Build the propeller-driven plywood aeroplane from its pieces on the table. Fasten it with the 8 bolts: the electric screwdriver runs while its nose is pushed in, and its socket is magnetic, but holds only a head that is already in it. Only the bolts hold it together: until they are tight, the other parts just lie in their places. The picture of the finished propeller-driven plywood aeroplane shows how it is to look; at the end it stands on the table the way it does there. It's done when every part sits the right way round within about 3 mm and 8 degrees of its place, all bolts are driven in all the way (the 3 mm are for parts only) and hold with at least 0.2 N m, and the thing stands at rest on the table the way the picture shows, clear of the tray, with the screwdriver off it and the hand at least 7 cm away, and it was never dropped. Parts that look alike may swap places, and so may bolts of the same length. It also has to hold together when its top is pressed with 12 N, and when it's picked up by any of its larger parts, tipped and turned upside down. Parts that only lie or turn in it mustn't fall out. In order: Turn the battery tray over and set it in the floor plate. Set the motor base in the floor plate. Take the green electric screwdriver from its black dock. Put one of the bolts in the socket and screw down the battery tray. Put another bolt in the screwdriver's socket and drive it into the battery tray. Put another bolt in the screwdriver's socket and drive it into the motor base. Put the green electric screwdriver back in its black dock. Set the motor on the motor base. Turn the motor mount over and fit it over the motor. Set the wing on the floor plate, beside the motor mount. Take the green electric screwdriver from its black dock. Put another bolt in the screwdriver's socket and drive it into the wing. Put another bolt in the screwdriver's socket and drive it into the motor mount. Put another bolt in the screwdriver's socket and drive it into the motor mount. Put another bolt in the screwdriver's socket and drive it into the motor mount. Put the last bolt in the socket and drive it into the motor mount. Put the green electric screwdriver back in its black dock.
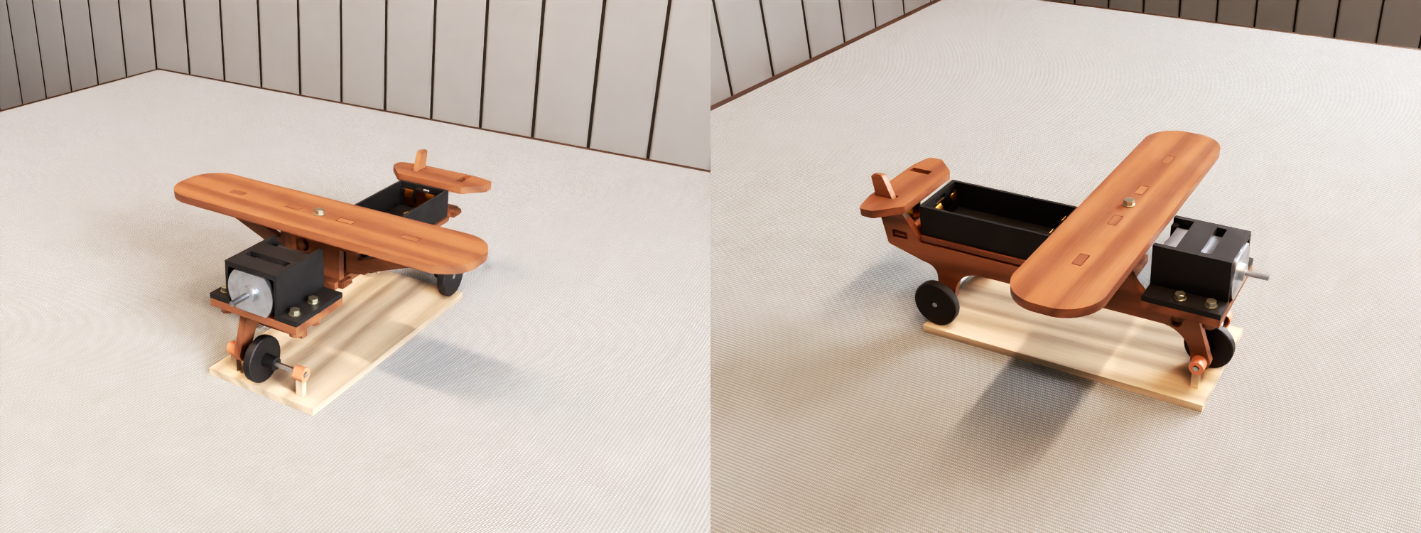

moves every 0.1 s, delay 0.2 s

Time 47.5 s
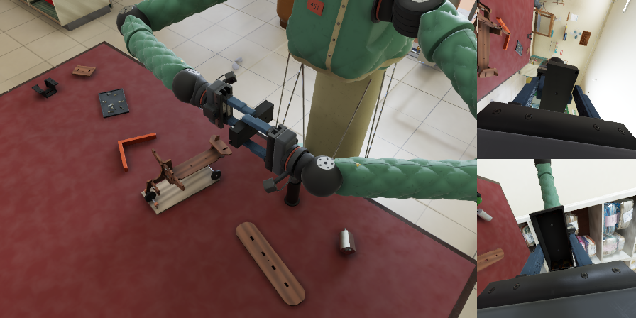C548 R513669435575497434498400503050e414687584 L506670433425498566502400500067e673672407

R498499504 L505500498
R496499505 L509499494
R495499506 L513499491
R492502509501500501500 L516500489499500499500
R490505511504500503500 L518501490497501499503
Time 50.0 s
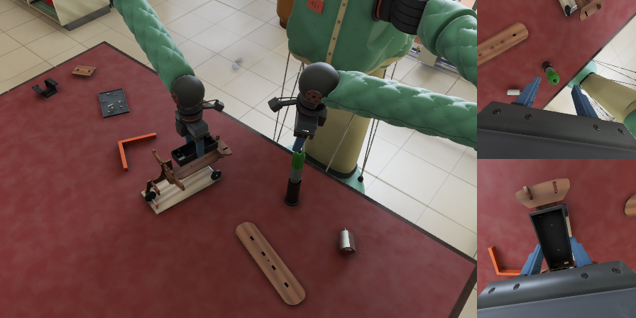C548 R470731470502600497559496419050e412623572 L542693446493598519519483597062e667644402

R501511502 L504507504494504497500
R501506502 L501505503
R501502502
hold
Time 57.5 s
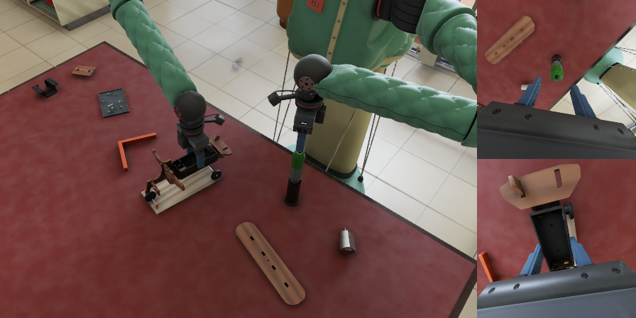C548 R470743471501600498559498419050e412630569 L546698447500600502528498596057e661642401

L499499501
R501500501
R500501501500500500500
hold
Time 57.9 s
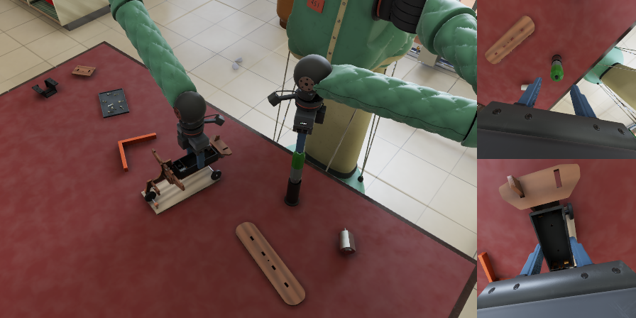C548 R470743471501600498559498419050e412630569 L545698447500600502528498596057e661642401

hold
R500500502
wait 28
R500500501500500500514
R500499501500500500511
hold
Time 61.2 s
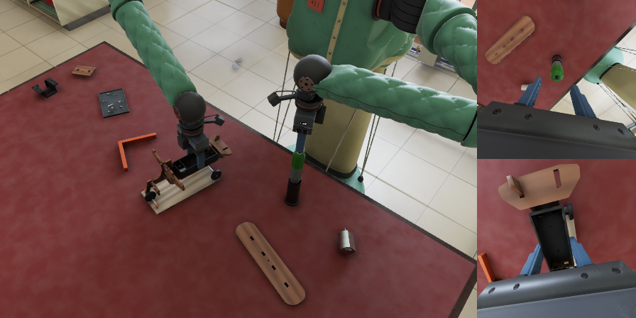C548 R470743471501600498559497419050e412630569 L545698447500600502528498596057e661642401

hold
hold
hold
hold
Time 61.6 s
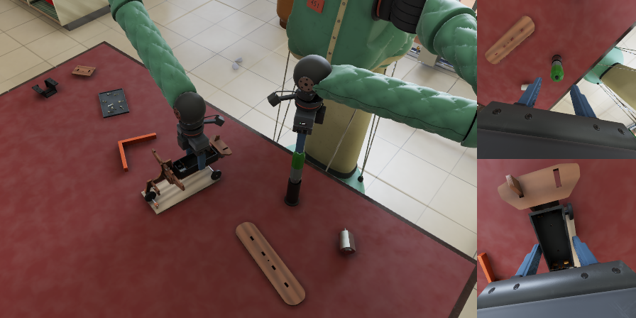C548 R470743471501600498559498419061e412630569 L545698447500600502528498596057e661642401

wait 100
R500496502
R500493502
R500488501
R500481501
R498477502500501500500
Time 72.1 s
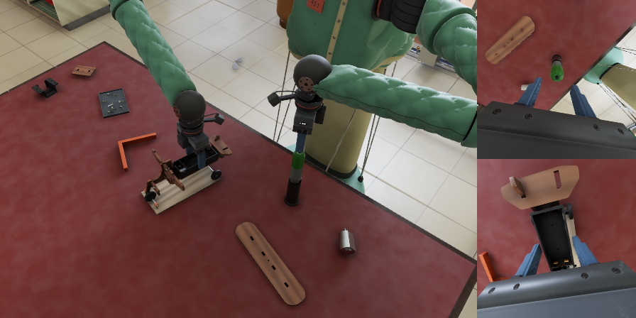C548 R470741471501600498559497419061e412629569 L545698447500600502528498596057e661642401

R496476505500502500500e500489505
R491480511500505500505 L500498502
R484486519500509500500
R477493526500512500500
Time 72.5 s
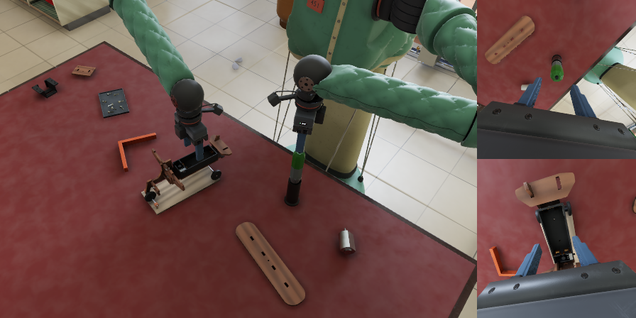C548 R469732472501600498557497418061e412624572 L545698447500600502528498596057e661642401

R474500530500514500500e492503531
R472504533500515500500
R472504535500515500500
R471503535500515500505e495505537
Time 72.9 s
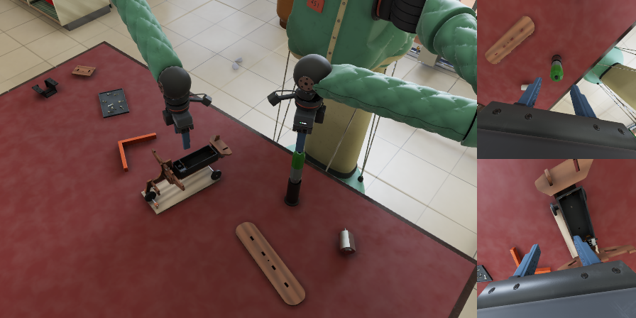C548 R458730483501600497540497408066e409623586 L545698447500600501528499596057e661642401

R472502534500515500500
R471501533501516500503
R472501532501516500500
R473501531500515501500e500505533
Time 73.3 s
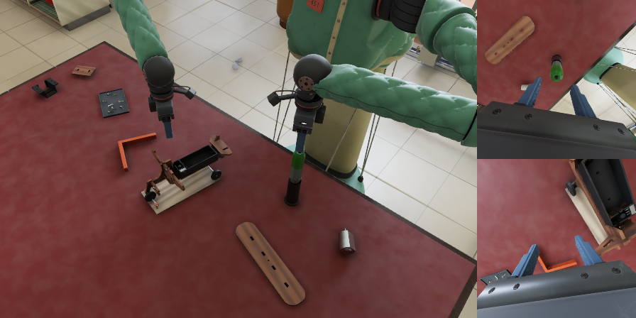C548 R445732498500600497518497402074e406624605 L545698447500600502528498596057e661642401

R472502533500515501500
R472503533500516500505
R473504532500516500500
R473505532500515500503e503519534
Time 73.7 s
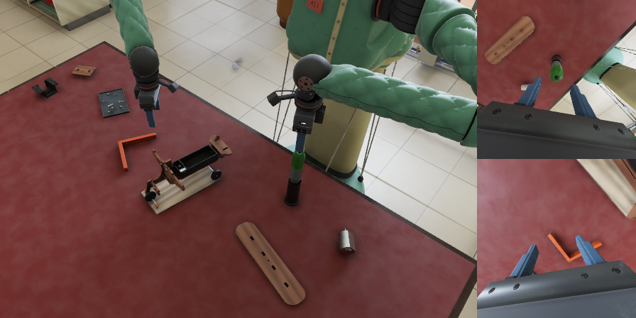C548 R433733512499600497494497400079e406627623 L545698448500600502528498596057e661643401

R473505532500515500500
R472504532500516500500
R472501533501516501500
R473499532501515501505
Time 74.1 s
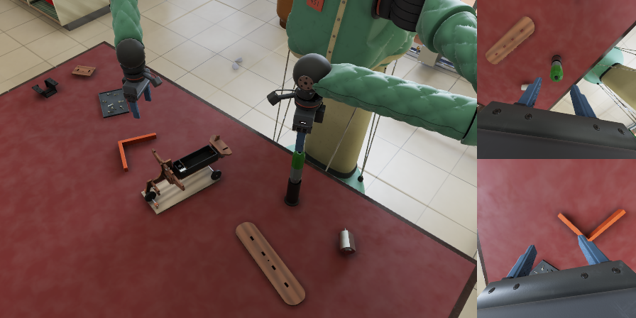C548 R420736525499600497470497405082e408633641 L545698448500600501528499596057e661642401

R473501532500515500500
R473503532500516500503
R474503532500516501500e508504522
R474503532500515501500
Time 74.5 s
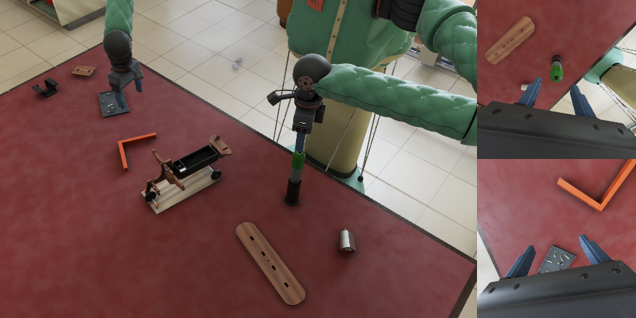C548 R407737540499600498449498414090e412637657 L545698448500600501528499596057e661642401

R472503532500515500500
R472502531500516500505
R473501531500515501500
R473500532501515501500
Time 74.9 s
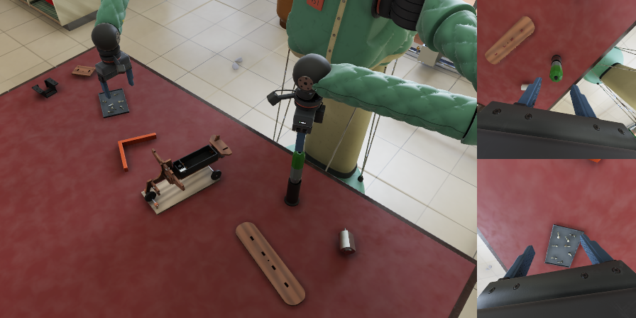C548 R395739554499600498430498429095e417639670 L545698448500600501528499596057e661641401

R473499534501516500500
R473500534500516500504
R473501534500515501500
R472501533500515501500
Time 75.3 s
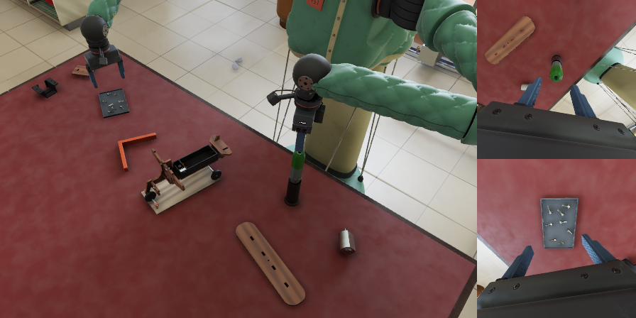C548 R382740568498600499415498448099e422642680 L545698448500600501528499596057e661641401

R472501532500515500500
R471502533500516500500
R471503533500516501500
R473502532500515501500
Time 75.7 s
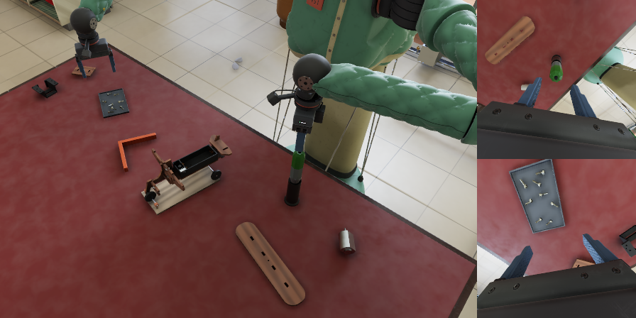C548 R369742582498600499405498469099e427644687 L545698448500600501528499596057e661641401

R473502532501516501500
R473501532501516501500
R473501531500515500500
R474502531500514500500
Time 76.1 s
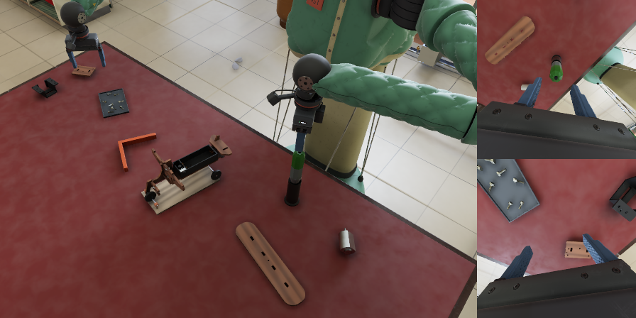C548 R356743596497600501400497493099e430645691 L545698448500600501528499596057e662642401

R476504528500513501500
R481508523500511501500
R488512515500507501500
R493512508500504501500
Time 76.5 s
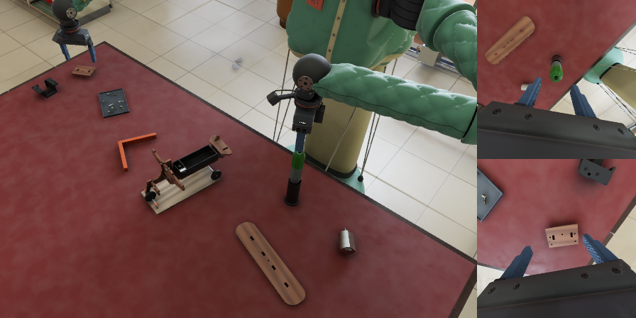C548 R344746609498600501401497514099e431645692 L545698448500600501528499596057e662642401

R498508503
R501504501
hold
R502498500500500500500
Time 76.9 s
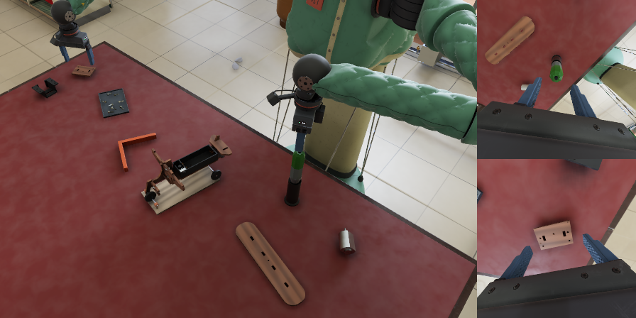C548 R341751613497600501402497520099e430645691 L545698448500600501528499596057e662642401

hold
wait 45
R502501500
R502506500
R502512499
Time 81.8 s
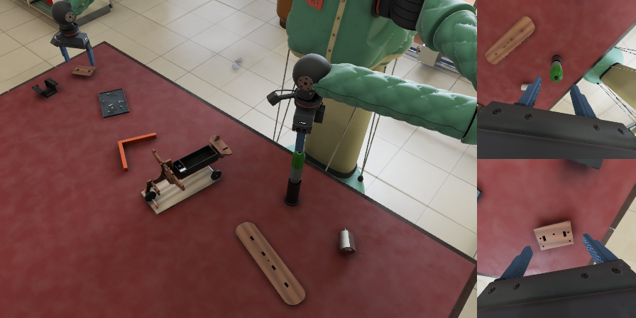C548 R341751613497600501402497520099e429646691 L545698448500600501528499596057e662642401

R502517499
R503518499
R504514500
R503508500500500500500
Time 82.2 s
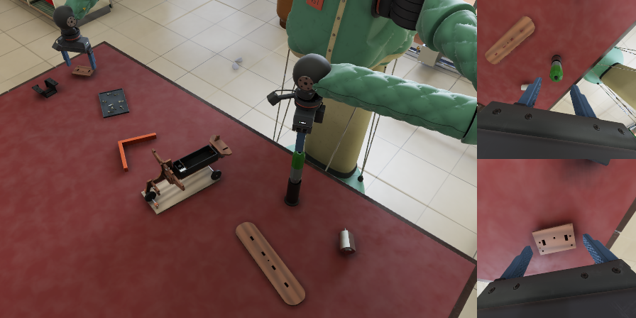C548 R341757612497600501402497520099e428646689 L545698448500600501528499596057e662642401

R503503500
R502500500
hold
R501498500500500500472
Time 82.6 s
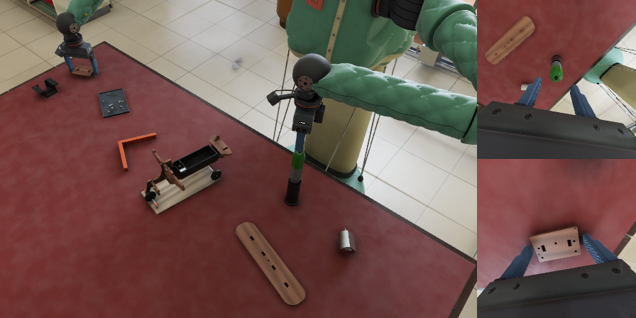C548 R342762612498600501402498520099e427647687 L545698448500600501528499596057e662642401

hold
hold
hold
hold
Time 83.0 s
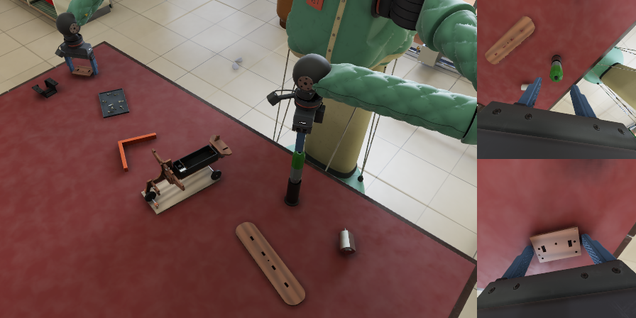C548 R342763612498600501402498520084e427647687 L545698448500600501528499596057e662642401

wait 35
R501496500
R501492500
R502488498500499500500
R506484492500496500500
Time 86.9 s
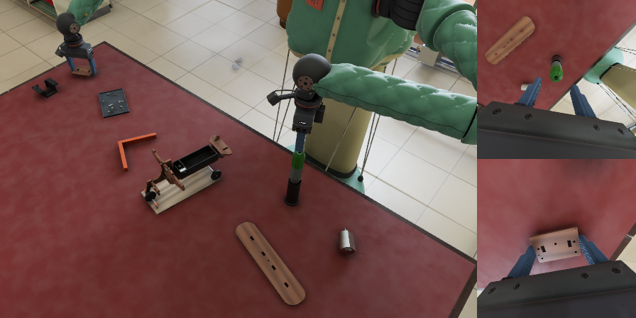C548 R342762612498600501402498520081e427647687 L545698448500600501528499596057e662642401

R511482485500493500500
R515484477500490500500
R519486470500487500500
R521489463500485500500
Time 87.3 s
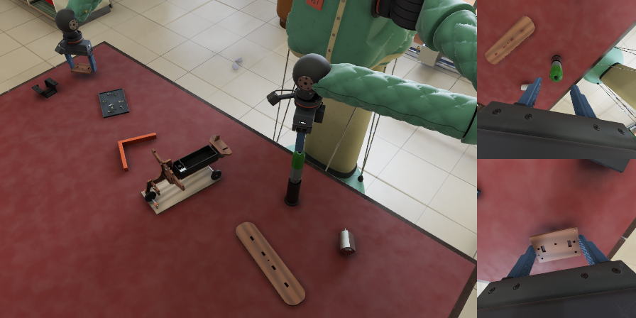C548 R344757608498600501401497514081e428646689 L545698448500600501528499596057e662642401

R522491461500485500500
R522492463500485499500
R522492464500484499500e488497480
R522490461500484500500
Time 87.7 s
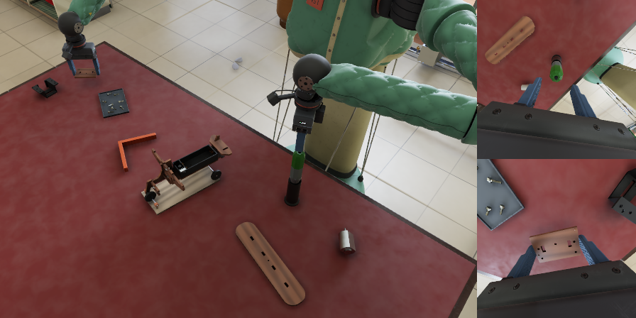C548 R353752593497600500400497492081e426646685 L545698448500600501528499596057e662642401

R522490462500485500500
R523491462499484500500
R524491462499484500500e487497475
R525491461500485500500 Le495504499
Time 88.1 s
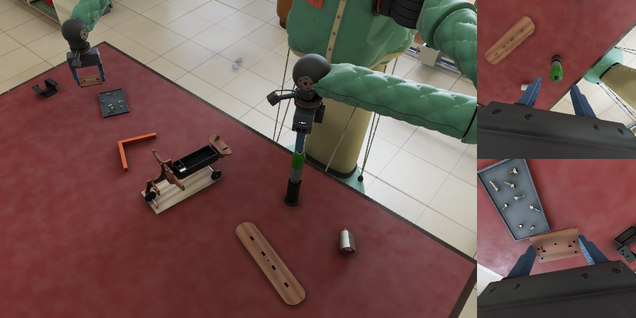C548 R362749576498600500405498468081e422645678 L545698448500600501528498596057e662641401

R525491461500485500500e486498471
R524492462500484500500 Le496505499
R523488461499484500500e486494468
R523492464500485500500
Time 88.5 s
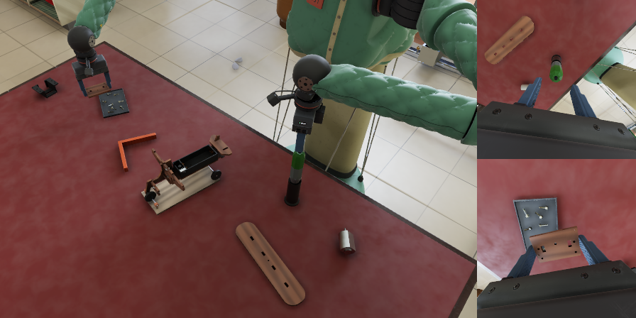C548 R373747560498600499415498447081e417645670 L545698448501600502528498596057e662641401

R523488463500484500500
R524491465500484500500e488498467
R523490464499485500500
R523489463500485500500
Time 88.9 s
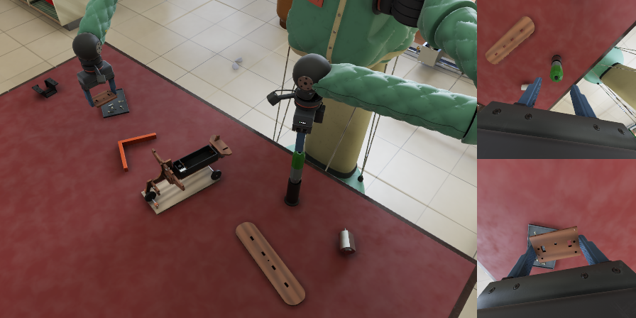C548 R383743543498600499431498427081e413643659 L545698448500600501528499596057e661641401

R524490463500484500500e489497462
R524491463500484500500
R522491464500485500500
R521490463500485500500
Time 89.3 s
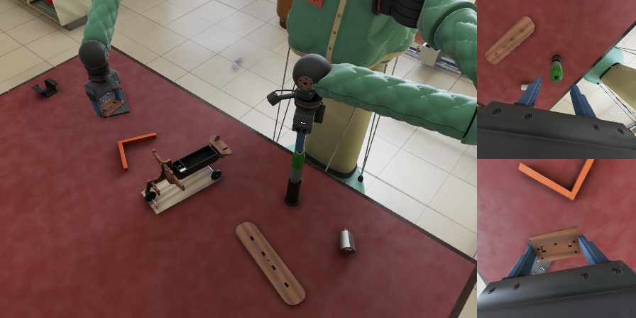C548 R393739526498600498451497413081e409641645 L545698448500600501528499596057e661641401

R520490463500484500500e493497458
R521490462500484500500
R523490462499484500500
R524490461499484500500e497498455
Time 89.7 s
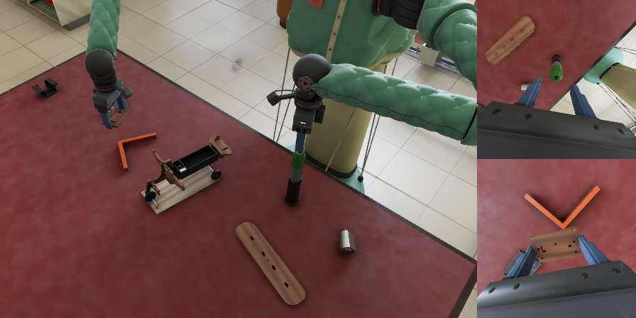C548 R402736510499600498473498404081e406640631 L545698448500600501528499596057e661641401

R523488461500484500500
R523489462500485500500
R524491464500485500500
R523491464499484500500e503498456
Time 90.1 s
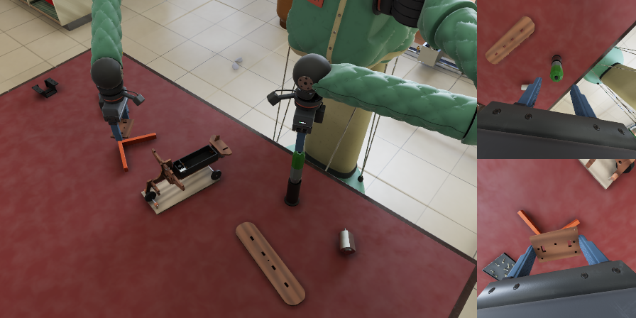C548 R412732492500600498498498400081e405638614 L545698447500600501528499596057e661640401

R523492463499484500500
R524494463500484500500
R524494463500485500500
R523498462500484500500
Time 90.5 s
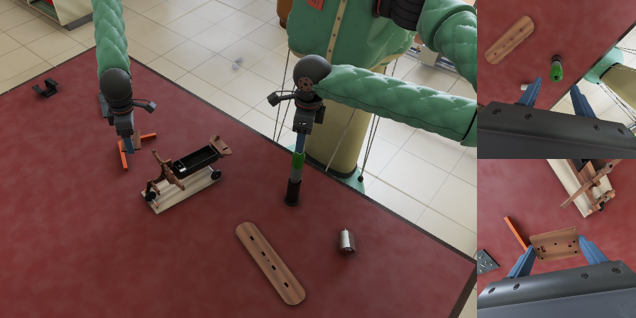C548 R422729476501600497522497402081e405637597 L545698448501600502528498596057e661642401

R522499463499485500500e510504454
R522502464499485500500
R519505469499487501500
R516510477500489501500
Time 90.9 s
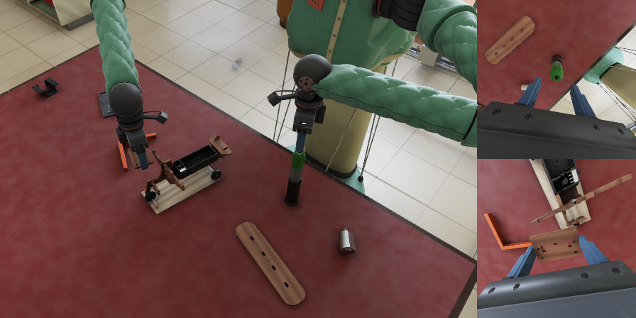C548 R432728459501600498544497410081e409637579 L545698447500600501528498596057e661642401

R509512486500493500500
R504516494499496500500
R501519499
R500518502
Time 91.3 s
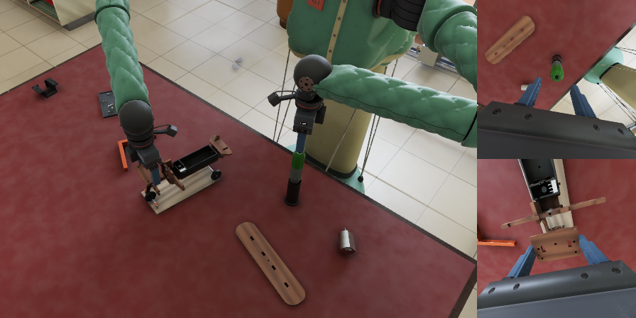C548 R439733448501600498558498419081e412640567 L546698447500600502528498596057e661642401

R500514502
R500509501
R500505501
hold
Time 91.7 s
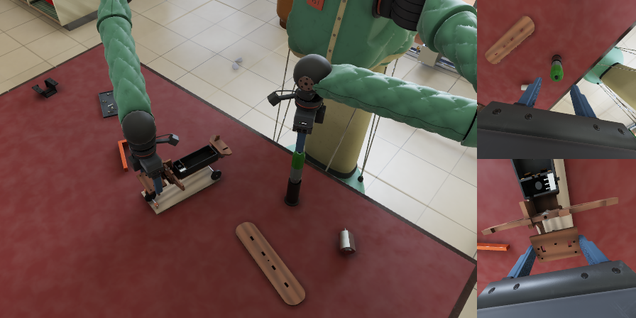C548 R439741447501600497559497420081e413645566 L545698447500600501528498596057e661642401

hold
hold
hold
hold
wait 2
